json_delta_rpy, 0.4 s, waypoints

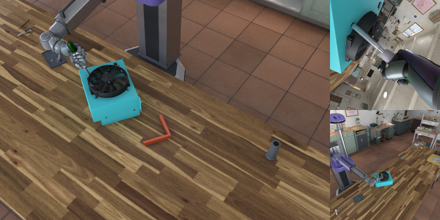R 788 291 261, 56 83 -10, -82 56 10, 0, tips 35 65 101, 19 32 75, 6 29 74, -8 27 69, -18 29 64. Base. Camera 1492 1259 1344, -51 -37 -77, -59 81 0

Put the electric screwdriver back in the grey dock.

{"arm": {"position": {"x": 2.2, "y": -2.2, "z": -0.5}, "rotation": {"roll": -0.1, "pitch": 0.2, "yaw": -0.1}, "thumb": {"thumb_x": -0.8, "thumb_y": 2.0, "thumb_z": -0.1}, "index": {"index_x": 0.4, "index_y": -0.7, "index_z": -1.3}, "middle": {"middle_x": 0.1, "middle_y": 0.6, "middle_z": 0.1}, "ring": {"ring_x": -0.3, "ring_y": -0.2, "ring_z": -0.6}, "little": {"little_x": 2.0, "little_y": 0.9, "little_z": -7.1}}, "base": {"forward": 0.0, "left": -0.1, "turn_left": 0.0}}
